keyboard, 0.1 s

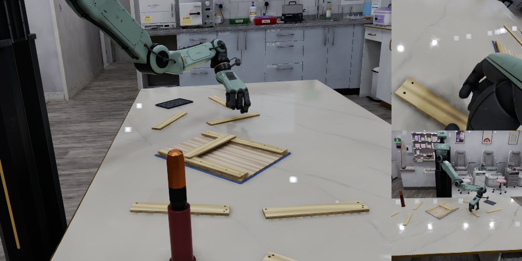R 142 419 1458, 0 100 0, 45 0 -89, 29, tips 22 23 129, 22 89 130, 8 53 90, -13 48 80. Base. Camera 445, -2 32 95, 100 5 0

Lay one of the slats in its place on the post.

> a2 f7 s3 x10 thumb 0 2 0 index 0 -2 -1 middle 0 -1 -1 ring 0 0 -1
